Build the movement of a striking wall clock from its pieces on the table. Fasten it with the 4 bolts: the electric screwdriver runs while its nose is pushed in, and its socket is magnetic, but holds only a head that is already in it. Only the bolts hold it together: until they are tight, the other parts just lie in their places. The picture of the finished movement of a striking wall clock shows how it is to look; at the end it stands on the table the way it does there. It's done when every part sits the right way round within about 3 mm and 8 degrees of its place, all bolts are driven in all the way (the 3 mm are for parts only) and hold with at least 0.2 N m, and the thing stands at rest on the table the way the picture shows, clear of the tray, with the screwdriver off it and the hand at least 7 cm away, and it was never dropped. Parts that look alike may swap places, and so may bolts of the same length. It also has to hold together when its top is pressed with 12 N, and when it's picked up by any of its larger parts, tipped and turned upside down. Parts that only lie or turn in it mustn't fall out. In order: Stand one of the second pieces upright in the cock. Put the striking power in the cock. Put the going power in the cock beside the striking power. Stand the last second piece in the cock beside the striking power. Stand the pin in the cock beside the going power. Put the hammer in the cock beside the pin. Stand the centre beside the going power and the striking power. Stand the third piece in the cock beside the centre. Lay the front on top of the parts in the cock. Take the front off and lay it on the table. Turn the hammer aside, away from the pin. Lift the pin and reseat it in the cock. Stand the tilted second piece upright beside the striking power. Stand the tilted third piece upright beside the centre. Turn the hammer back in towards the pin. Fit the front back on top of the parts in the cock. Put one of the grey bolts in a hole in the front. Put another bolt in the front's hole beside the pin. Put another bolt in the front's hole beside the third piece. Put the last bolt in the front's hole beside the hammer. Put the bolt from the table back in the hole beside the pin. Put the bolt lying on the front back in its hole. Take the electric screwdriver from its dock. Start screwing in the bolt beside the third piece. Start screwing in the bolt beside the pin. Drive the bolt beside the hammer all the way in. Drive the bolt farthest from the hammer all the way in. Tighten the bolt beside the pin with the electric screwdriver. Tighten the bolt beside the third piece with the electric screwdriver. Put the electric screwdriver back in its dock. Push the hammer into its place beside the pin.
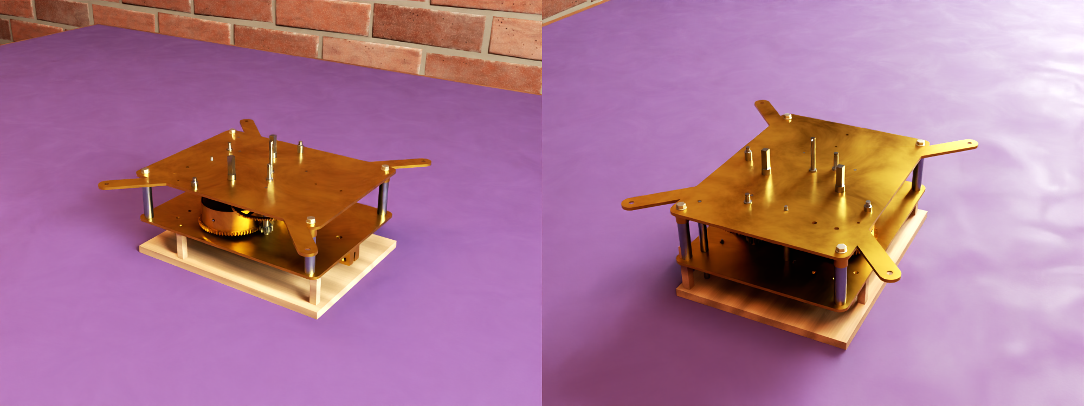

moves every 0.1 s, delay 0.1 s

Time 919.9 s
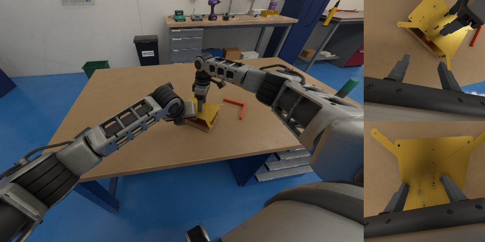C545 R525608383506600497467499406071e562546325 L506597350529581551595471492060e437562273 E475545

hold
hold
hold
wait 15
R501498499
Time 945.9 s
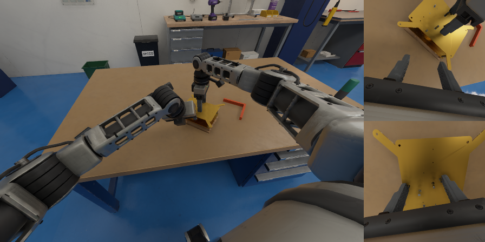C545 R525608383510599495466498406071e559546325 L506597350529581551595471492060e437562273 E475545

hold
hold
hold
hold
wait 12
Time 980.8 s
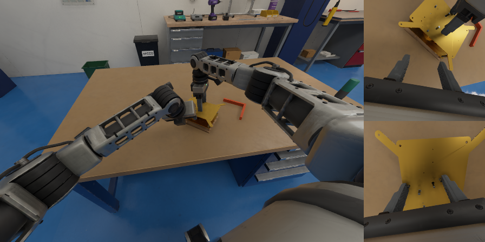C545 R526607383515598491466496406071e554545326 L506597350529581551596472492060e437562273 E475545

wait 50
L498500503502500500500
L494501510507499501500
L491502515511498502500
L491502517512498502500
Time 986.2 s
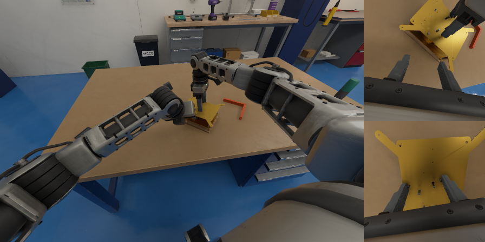C545 R526607383515598491466496406071e554545326 L504597352528579555596473491060e437563272 E475545

L490501517513498502500
L489501517513498502500
L488502516513498502500
L489502515513498502500
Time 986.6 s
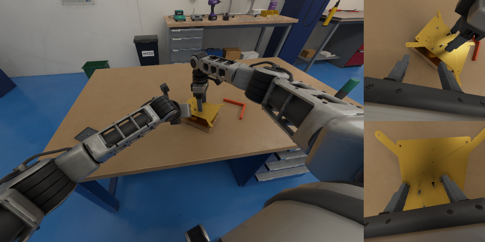C545 R526607383515598491466496406071e555545326 L500598359524568570597478489060e435565270 E475545

L489502515513498503500
L489502516513498503500
L489502516513498502500e502505496
L489502516513498502500
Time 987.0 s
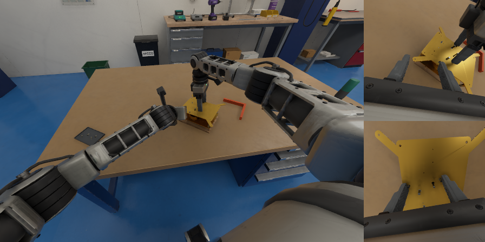C545 R526607383515598491466496406071e555545326 L495599366519554582598484488060e435569268 E475545

L490502515512498502500
L491501515512498502500
L491501515513498502500
L490501514513498502500
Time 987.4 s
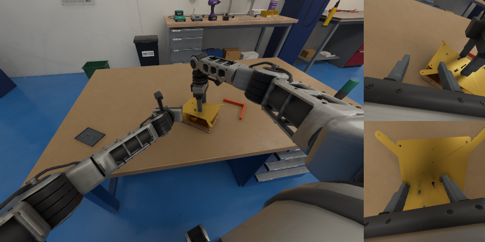C545 R526608383515598491466496406071e554545326 L491601373515538591599489488060e438572266 E475545

L492501510510498502500
L496501505
hold
hold
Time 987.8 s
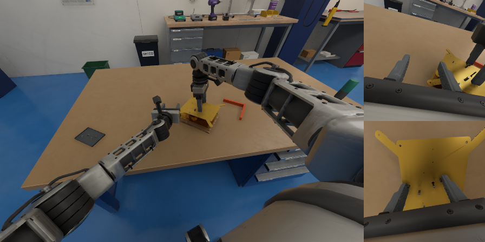C545 R526608383515598491466496406071e554545326 L487601378512526596599493490060e443576265 E475545

hold
hold
hold
hold
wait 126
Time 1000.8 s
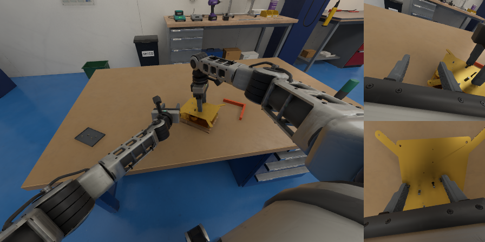C545 R526608383515598491466496406071e554545326 L487601378512526596599493490060e443576265 E475545

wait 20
R499498499
hold
hold
hold
hold
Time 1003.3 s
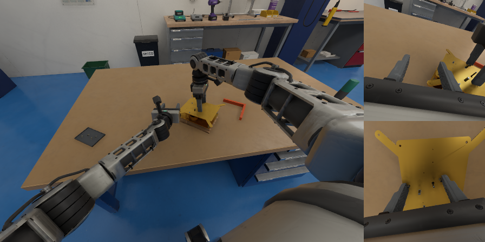C545 R526608382515598491466496406071e554545326 L487601378512526596599493490060e443576265 E475545

hold
hold
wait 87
R499499500
R499499501500499500500
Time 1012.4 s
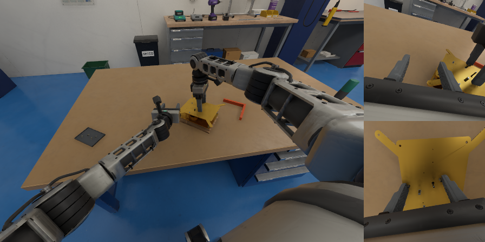C545 R526608382515598491466496406071e554545326 L487601378512526596599493490060e443576265 E475545

hold
hold
hold
hold
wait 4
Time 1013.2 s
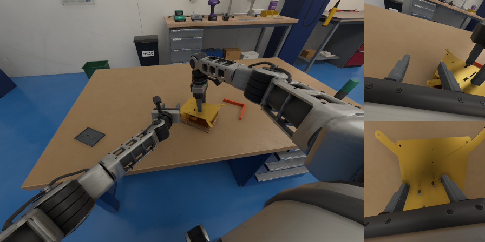C545 R525608383515598491467496406071e554545326 L487601378512526596599493490060e443576265 E475545

hold
hold
R499498500
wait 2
R500499499
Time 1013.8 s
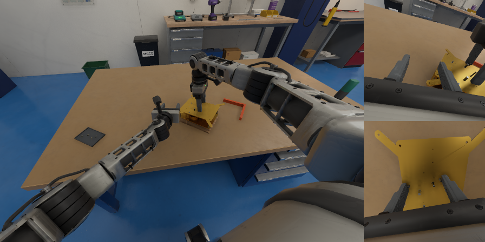C545 R525608383515598491467496406071e553545326 L487601378512526596599493490060e443576265 E475545

hold
hold
hold
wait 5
R501499500500501500500
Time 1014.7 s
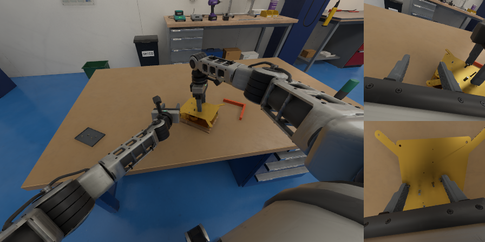C545 R525608383515599491467497406071e554545326 L487601378512526596599493490060e443576265 E475545

hold
hold
hold
hold
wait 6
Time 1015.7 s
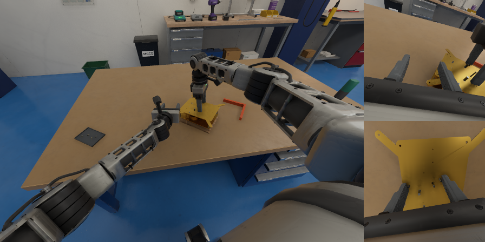C545 R526608383515599491466497406071e554545326 L487601378512526596599493490060e443576265 E475545

hold
hold
hold
hold
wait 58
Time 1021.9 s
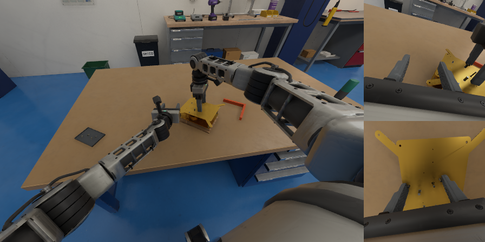C545 R526608383515599491466497406071e554545326 L487601378512526596599493490060e443576265 E475545

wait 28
R500499500
R500500500
R500500500501500501500
hold
R500499500
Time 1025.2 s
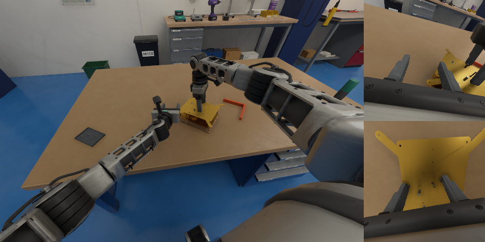C545 R525608383514599492466497406071e555545326 L487601378512526596599493490060e443576265 E475545

hold
hold
hold
hold
hold
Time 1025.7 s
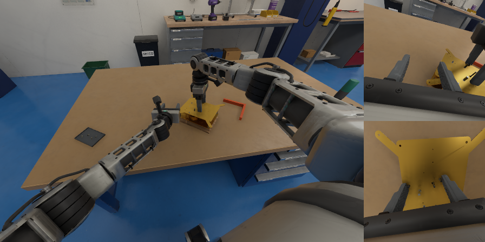C545 R525608383514599492466498406071e555545326 L487601378512526596599493490060e443576265 E475545

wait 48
R500499499
R500499498500500499500
hold
R501500499
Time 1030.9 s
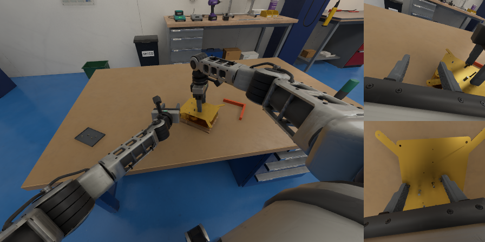C545 R525608383514599493466498406071e555545326 L487601378512526596599493490060e443576265 E475545

R501500499
hold
hold
hold
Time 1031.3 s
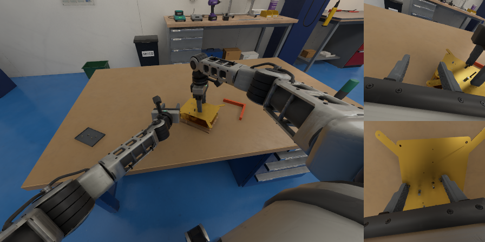C545 R526608383514599493466498406071e556546326 L487601378512526596599493490060e443576265 E475545

hold
hold
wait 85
R500499500
R500499501499500499500
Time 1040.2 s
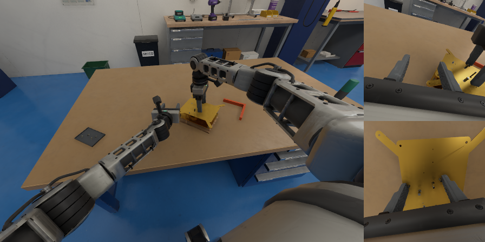C545 R526608382515599493466498406071e556546326 L487601378512526596599493490060e443576265 E475545

hold
hold
R500499500
hold
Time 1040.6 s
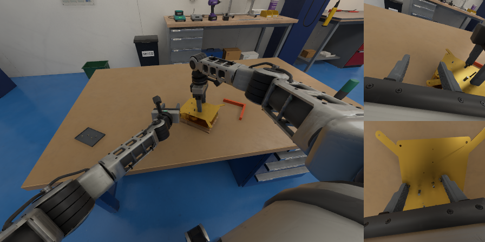C545 R525608383515599492466498406071e555545326 L487601378512526596599493490060e443576265 E475545

hold
R500498500499500499500
R500498500498500499500
hold
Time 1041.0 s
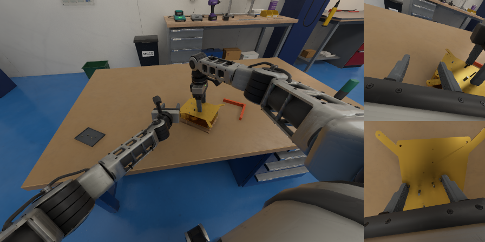C545 R525608383516598492466497406071e554545326 L487601378512526596599493490060e443576265 E475545

hold
R500499499
hold
hold
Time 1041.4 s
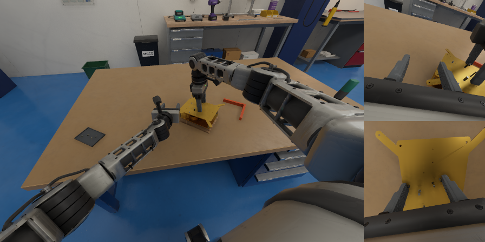C545 R525608383516598491466497406071e553545326 L487601378512526596599493490060e443576265 E475545

hold
hold
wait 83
R499499499
hold
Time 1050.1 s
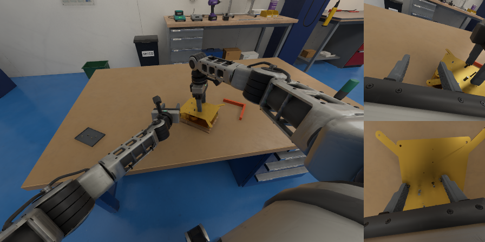C545 R526608383516598491466497406071e553545326 L487601378512526596599493490060e443576265 E475545

hold
hold
R500499500
hold
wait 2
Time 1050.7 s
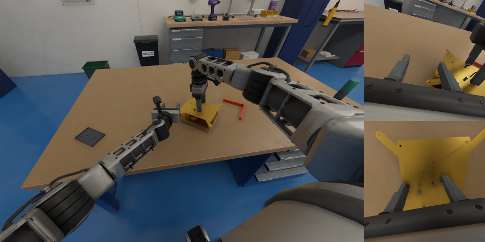C545 R525608383516598491466497406071e553545326 L487601378512526596599493490060e443576265 E475545

hold
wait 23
R500499499500500501500
R500500499
R500500499501500500500
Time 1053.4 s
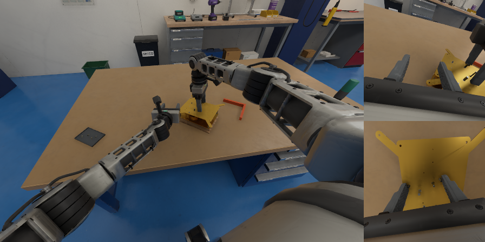C545 R525608383516598491466497406071e554545326 L487601378512526596599493490060e443576265 E475545

R500500500
R500500500
R500500499500500500500
hold
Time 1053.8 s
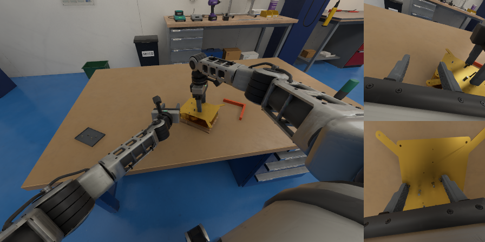C545 R525608383515599493466498406071e554546326 L487601378512526596599493490060e443576265 E475545

hold
R500500500
hold
hold
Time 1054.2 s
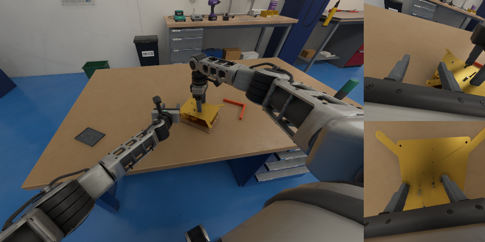C545 R525608383515599493466499406071e555546326 L487601378512526596599493490060e443576265 E475545

hold
hold
hold
hold
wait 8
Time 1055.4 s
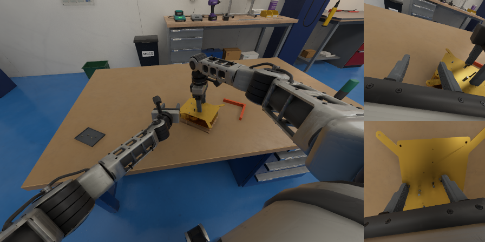C545 R525608383515599493466499406071e555546326 L487601378512526596599493490060e443576265 E475545

hold
hold
hold
hold
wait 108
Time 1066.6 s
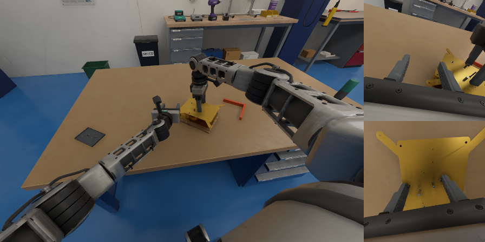C545 R525608383515599493466499406071e555546326 L487601378512526596599493490060e443576265 E475545

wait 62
R500499500499500499500
R500499499
hold
R500499498499500500500
hold
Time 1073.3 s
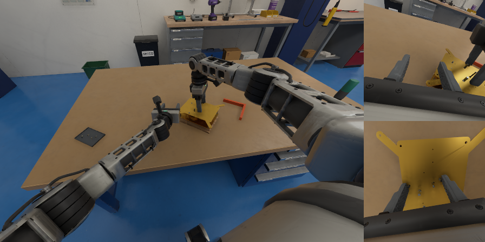C545 R525608383516598493466499406071e554546326 L487601378512526596599493490060e443576265 E475545

hold
R500499499
hold
hold
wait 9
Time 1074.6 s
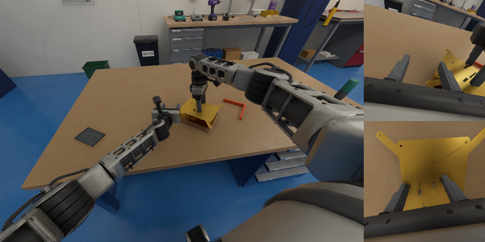C545 R525608382516598492466498406071e555546326 L487601378512526596599493490060e443576265 E475545

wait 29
R500499500499499499500
hold
R500499501499500499500
hold
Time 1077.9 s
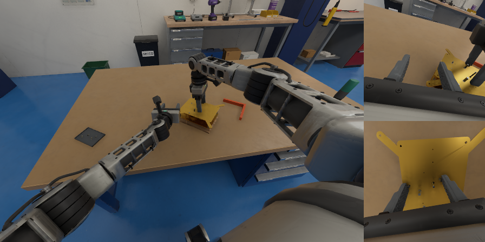C545 R525608382517598492467498406071e554545326 L487601378512526596599493490060e443576265 E475545

R500499501
hold
R500499500499500500500
R500499500498500500500
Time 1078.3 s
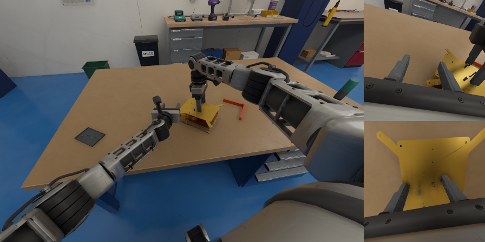C545 R525608383517598492467498406071e553545326 L487601378512526596599493490060e443576265 E475545

hold
R500499500
hold
hold
hold
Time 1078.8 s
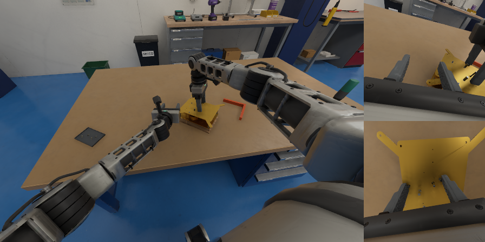C545 R525608383517598490467496406071e551545326 L487601378512526596599493490060e443576265 E475545

hold
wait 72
R501498500499500499500
hold
hold
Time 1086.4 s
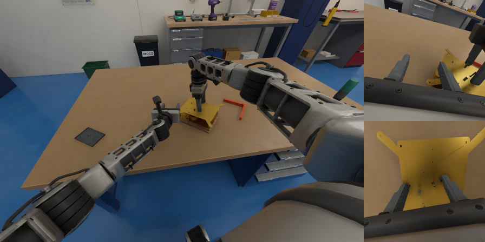C545 R525608383517598490467496406071e551545326 L487601378512526596599493490060e443576265 E475545

hold
hold
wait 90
R499499499500500500500
hold
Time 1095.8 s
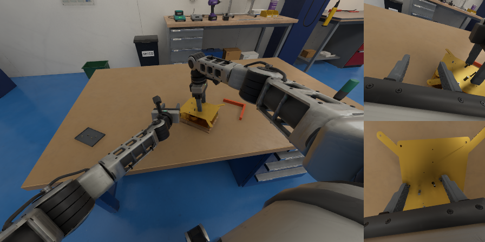C545 R526608383518598490467496406071e551545326 L487601378512526596599493490060e443576265 E475545

R500500499501500500500
hold
R500500499
R500500500500500500500
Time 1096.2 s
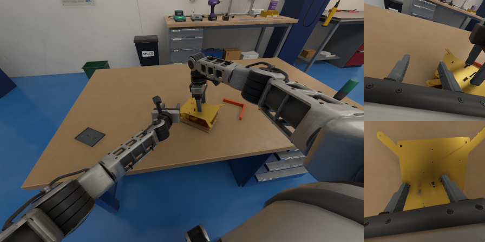C545 R525608383518598491466498406071e552545326 L487601378512526596599493490060e443576265 E475545

R500500500501500500500
hold
hold
hold
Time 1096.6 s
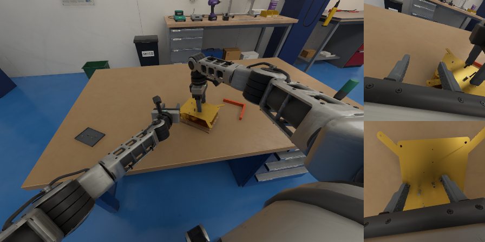C545 R525608383518598493466499406071e553545326 L487601378512526596599493490060e443576265 E475545

hold
hold
hold
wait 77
R500499500499500499500
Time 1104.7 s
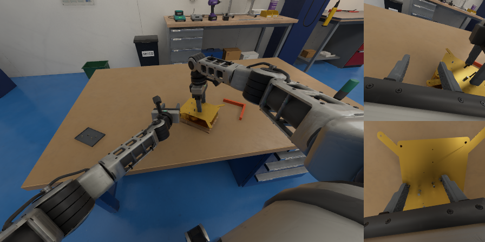C545 R525608383518598492466499406071e553545326 L487601378512526596599493490060e443576265 E475545

R500498499
R500497499498500499500
hold
hold
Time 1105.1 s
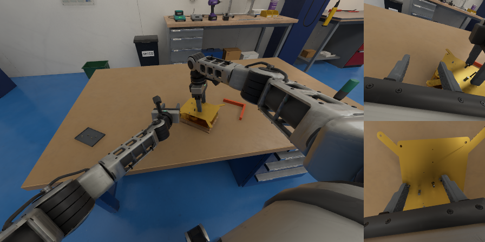C545 R526608383519598491466497406071e552545326 L487601378512526596599493490060e443576265 E475545

hold
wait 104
L500499500
hold
hold
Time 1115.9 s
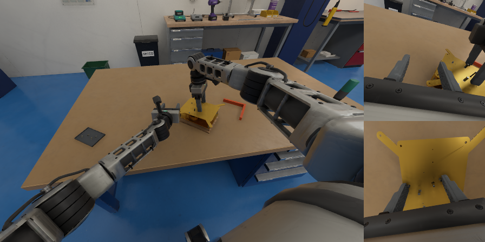C545 R525608383519598491466497406071e551545326 L487601378512526596599493490060e443576265 E475545

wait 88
R500498499
R500498499499500501500
R500498500
R500498500499500501500
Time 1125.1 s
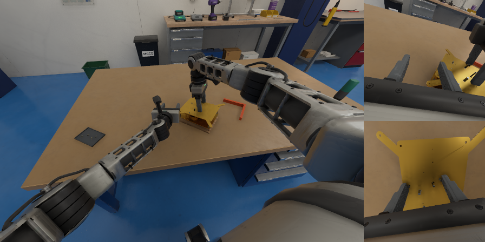C545 R526608383518598490466497406071e551545326 L487601378512526596599493490060e443576265 E475545

R500497500
hold
R500498499
hold
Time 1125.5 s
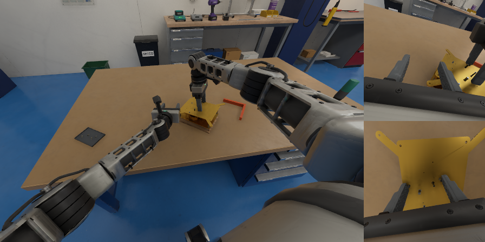C545 R526607383518598490466496406071e551545326 L487601378512526596599493490060e443576265 E475545

hold
R500499499499500500500
hold
hold
hold
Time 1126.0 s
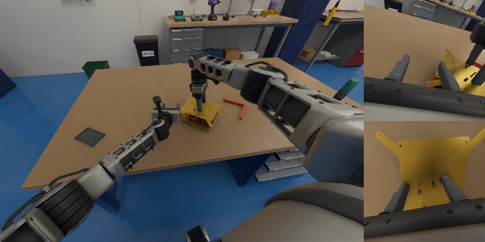C545 R526607383518598489466496406071e551545326 L487601378512526596599493490060e443576265 E475545

hold
hold
hold
R500499500
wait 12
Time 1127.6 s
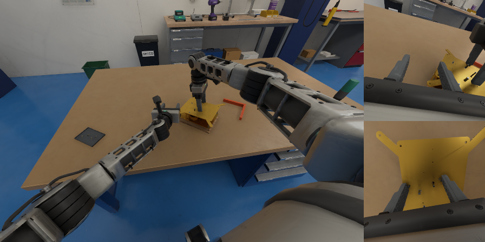C545 R526607383518598489466496406071e551545326 L487601378512526596599493490060e443576265 E475545

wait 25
R499499501
hold
R500498500
R501498500501500500500
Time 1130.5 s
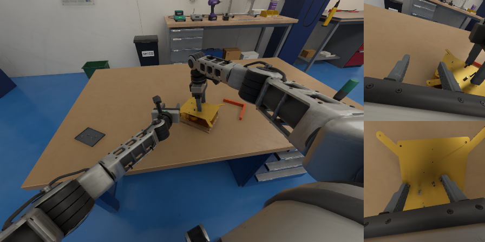C545 R525608383518598489467496406071e550545326 L487601378512526596599493490060e443576265 E475545

hold
hold
hold
hold
